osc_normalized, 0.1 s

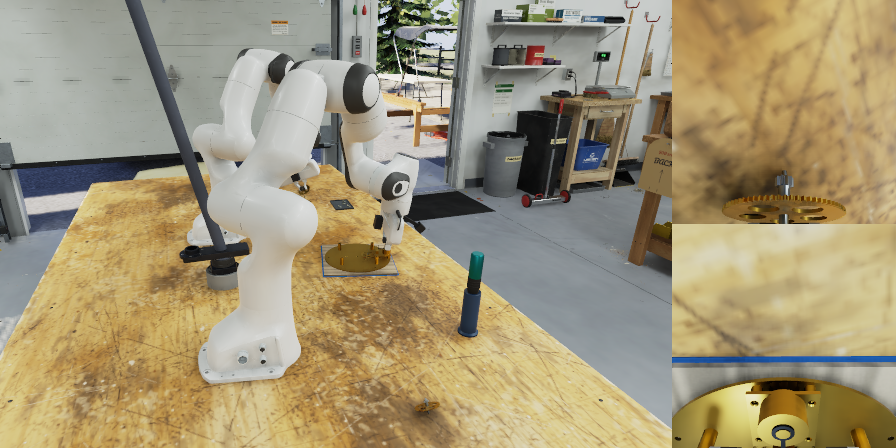R 505 -3 59, -17 5 -98, -27 -96 0, 39. L 423 736 31, 30 -18 -94, 84 -42 35, 4. Camera -75 -1236 654, 29 88 -37, 95 -32 0

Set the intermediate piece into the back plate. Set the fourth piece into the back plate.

[-0.001, 0.000, 0.035, 0.000, 0.000, 0.000, 0.03, 0.000, 0.000, 0.000, 0.000, 0.000, 0.000, 1.00]
